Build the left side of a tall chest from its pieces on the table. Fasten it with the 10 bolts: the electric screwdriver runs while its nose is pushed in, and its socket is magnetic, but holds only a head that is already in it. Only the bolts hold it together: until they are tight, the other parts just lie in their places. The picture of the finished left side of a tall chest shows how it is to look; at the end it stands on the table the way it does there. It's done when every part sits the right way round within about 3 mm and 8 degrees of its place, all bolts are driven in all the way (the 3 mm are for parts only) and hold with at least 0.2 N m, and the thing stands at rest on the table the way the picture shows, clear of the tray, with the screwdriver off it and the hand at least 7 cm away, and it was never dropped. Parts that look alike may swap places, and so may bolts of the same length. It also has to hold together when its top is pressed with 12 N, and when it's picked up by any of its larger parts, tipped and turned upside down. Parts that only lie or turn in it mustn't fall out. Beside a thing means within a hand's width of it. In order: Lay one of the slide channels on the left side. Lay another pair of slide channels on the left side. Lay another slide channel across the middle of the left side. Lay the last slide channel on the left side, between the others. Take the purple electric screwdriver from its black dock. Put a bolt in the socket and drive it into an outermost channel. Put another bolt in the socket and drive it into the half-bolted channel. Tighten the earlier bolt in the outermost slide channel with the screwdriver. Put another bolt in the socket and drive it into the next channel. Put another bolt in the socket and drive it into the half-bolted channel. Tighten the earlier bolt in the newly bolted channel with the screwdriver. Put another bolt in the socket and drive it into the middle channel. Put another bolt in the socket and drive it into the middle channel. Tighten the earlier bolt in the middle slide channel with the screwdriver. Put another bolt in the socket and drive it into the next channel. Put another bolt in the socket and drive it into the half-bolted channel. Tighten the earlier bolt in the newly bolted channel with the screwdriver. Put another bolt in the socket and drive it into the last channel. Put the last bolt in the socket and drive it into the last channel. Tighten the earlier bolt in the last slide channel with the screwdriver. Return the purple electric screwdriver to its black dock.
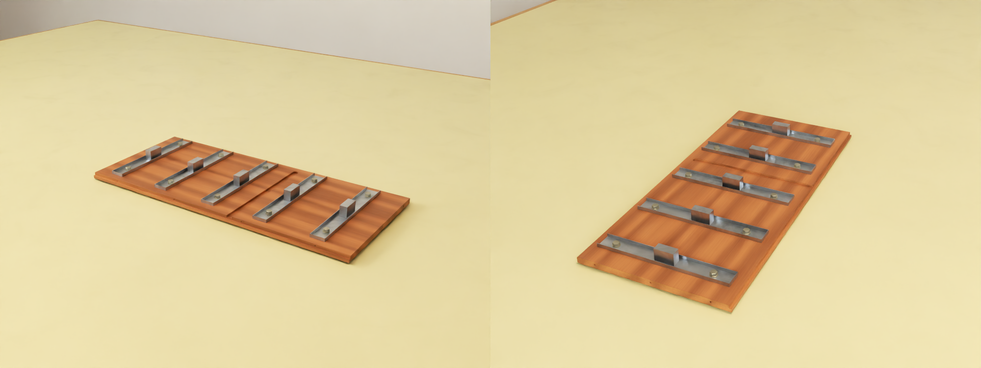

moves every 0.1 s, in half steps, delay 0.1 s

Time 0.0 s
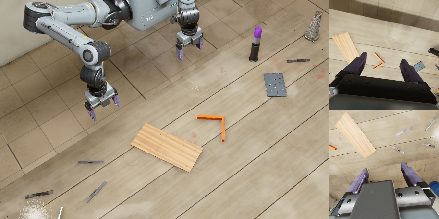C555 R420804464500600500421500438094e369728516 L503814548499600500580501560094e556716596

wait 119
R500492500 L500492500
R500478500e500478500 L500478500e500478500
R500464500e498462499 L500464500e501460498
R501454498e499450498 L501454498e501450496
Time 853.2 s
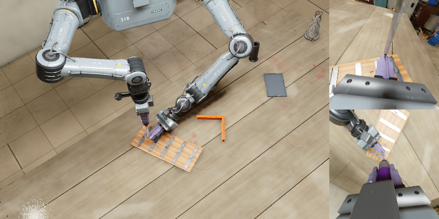C555 R455834476501600500514500401034e387738467 L456876477430545445439501579002e557795539

L500494500
L500494500
hold
L498496499
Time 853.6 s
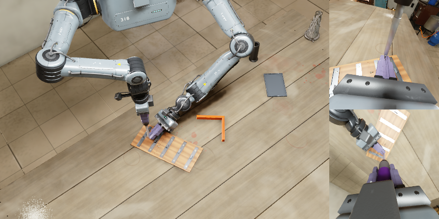C555 R455834476501600500514500401034e387738467 L456876477430545445439501579002e558794539

hold
hold
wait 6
R500500500500496500500
R500500500500464500500e510472503
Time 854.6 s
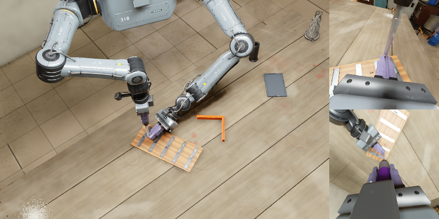C555 R455834476501600500515500401034e387738467 L456875477430545445439501579002e558794539

R500500500500426500500e511460503 L500496500
R501498498500408500500
R500500500498406499500 L501496498
R500502500498406499500
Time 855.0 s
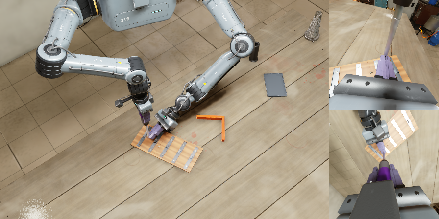C555 R456834476501600501572500431034e389732468 L456875477430546445439501579001e558794539

R500500500500406500500
R500498500500406500500
R500498500500406500500 L502498501
R500498500500406500500
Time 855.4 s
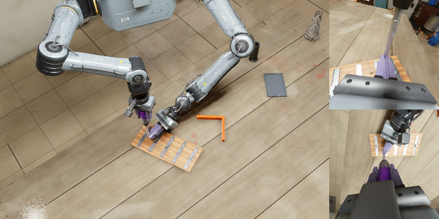C555 R456834477500600501599500487034e391729468 L456875477430545445439501579001e558794539

R501498498500410500500e510480503
R500498500500442500500
R500500500500480500500
hold
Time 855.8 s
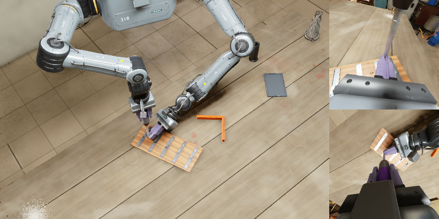C555 R456834477499600501592500539034e392726469 L456875477430545445439501579002e558794539

hold
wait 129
L498500499500500500514
L498500499500500500508
L500500500
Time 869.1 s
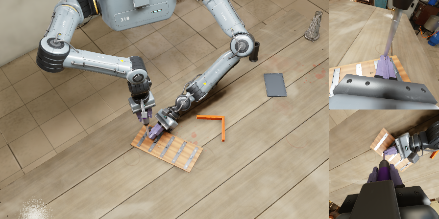C555 R456834477499600501592500539034e392727469 L456875477430545445439501579002e558794539

hold
hold
hold
L505500504
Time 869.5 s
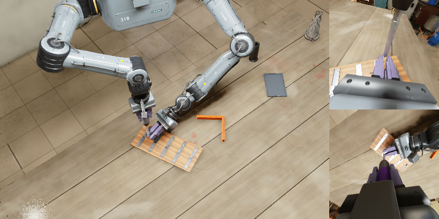C555 R456834477499600501592500539034e392727469 L456875477430545445439501579010e558794539

L512498510
L522498517502498501500
L533498523508496500500
R499498502500504500500 L533498521520492502504
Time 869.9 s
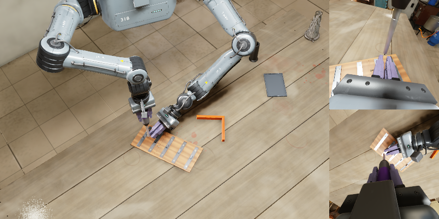C555 R456834477499600501592500539034e392727469 L460875480430546445438499578010e562792542

R496500505500514500500 L522500509532484504500
R492504514500530500500 L509504498544474505500
R488508526500552500500 L502506492555466506497
R483510535500570500500e490516497 L501506490561460504500
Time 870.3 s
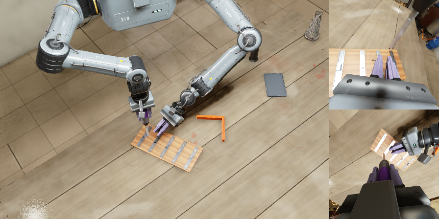C555 R455835480500600501598500522034e390729468 L464875482437559450427477564014e565790542

R480512540500584500500 L500506487560454502500
R477514541500592500500 L500506487559450499507
R478514544502592501500e490526499 L502508492557448498500
R479512542502592501500 L503504489552446495500e458502458
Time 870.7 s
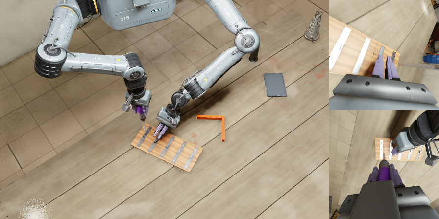C555 R450838488501600501591500458034e387734468 L464877480452579462412456518010e559789536

R478512544502594501500 L503504489548442492500
R479510542500590500500 L502502488547440489500
R482510538500580500500e501520498 L502504492544438486500
R485508529502564501500 L503504490540436485500e422504460
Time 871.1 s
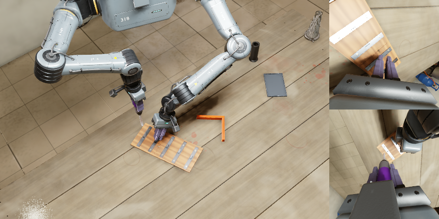C555 R446841497501600500543499410034e386740467 L465877478472593477414465463011e546789527

R490506520502544501500e500510500 L501504490537436482500
R492502512502524501500 L502506492531438480500e415506464
R498498501500510500500 L501502490525444480500
L503516497518456482500
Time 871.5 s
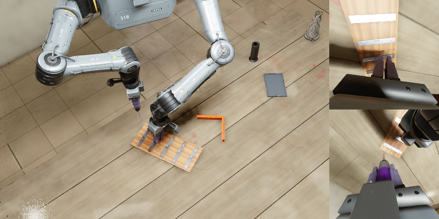C555 R443842501501600501515500401034e385743467 L466879475492599493440490421011e528791520

L499528496510472488500
R502498501 L501540498506484494500
L500534500503494497500
L500522500
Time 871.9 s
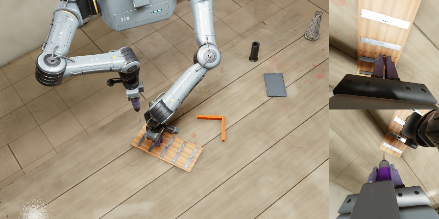C555 R443842501501600501514501401034e386742467 L466886475501600501456501410011e519792519

hold
L500502500
hold
hold
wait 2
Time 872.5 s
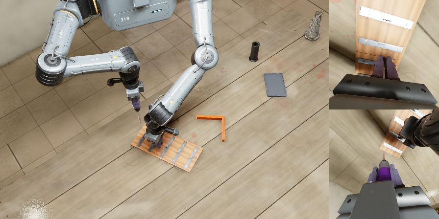C555 R444842501501600501514501401034e386742467 L466887475501600500456501410011e518792519

hold
hold
hold
hold
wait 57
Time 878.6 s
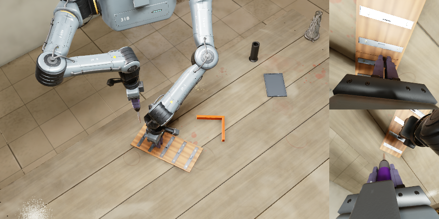C555 R444842501501600501514501401034e386742467 L466887475501600500456501410011e518792519

hold
hold
hold
hold
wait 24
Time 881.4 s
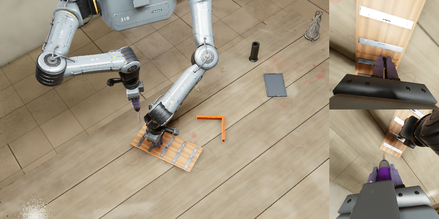C555 R444842501501600501514501401034e386742467 L466887475501600500456501410011e518792519

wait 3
L501508498
L503518497
L502518499
L500512500
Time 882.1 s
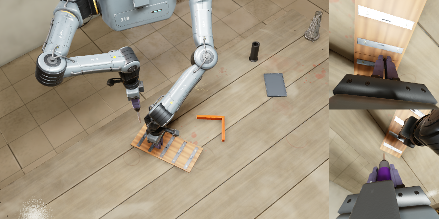C555 R443842501501600501514501401034e386742467 L466889475501600500456501410011e517793520

L498506499
L500502500
L500500500500500500489
hold
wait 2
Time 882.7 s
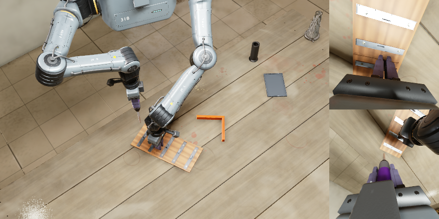C555 R444842501501600501514501401034e386742467 L466890475501600500456501410008e517793520

hold
hold
hold
hold
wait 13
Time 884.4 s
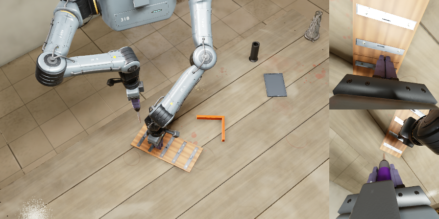C555 R444842501501600501514501401034e386742467 L466890475501600500456501410006e517793520

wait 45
L500498500
L500486500
L504472501
L513458506
L528456517
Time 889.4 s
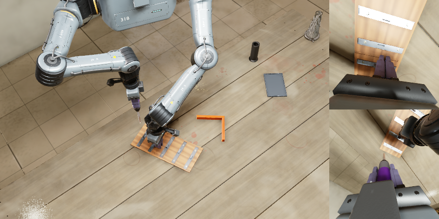C555 R443842501501600501514501401034e386742467 L467886475501600500456501410006e521792519

L551470530e573478501
L573488541e591470505
L585500549
L589504552
